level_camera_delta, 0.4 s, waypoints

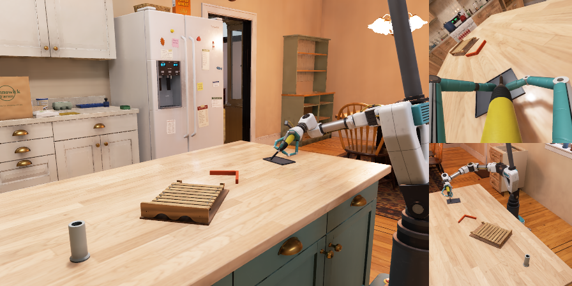R 334 406 1734, -70 49 -52, 9 78 61, 20, tips 0 -15 166, 15 9 166, -13 9 166. Base. Camera 446, 0 20 98, 100 1 0

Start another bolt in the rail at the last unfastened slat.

R499500499498502497485t500512492i469487476m527491481 B500500500
